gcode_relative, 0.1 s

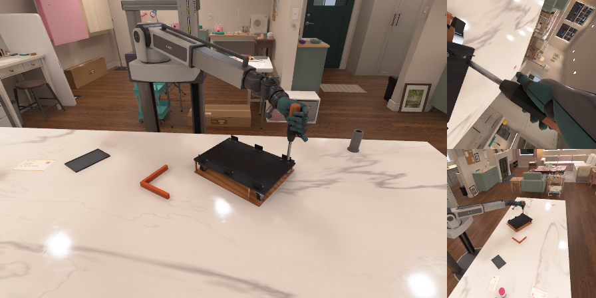R 707 650 215, 94 -22 -27, 21 97 -9, 0, tips 65 96 78, 21 44 86, 5 35 80, -11 31 75, -28 39 72. Base. Camera 1412 492 573, -85 -8 -52, -9 100 -1

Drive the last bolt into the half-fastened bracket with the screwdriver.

G91 G1 X-4.6 Y-4.7 Z-0.3
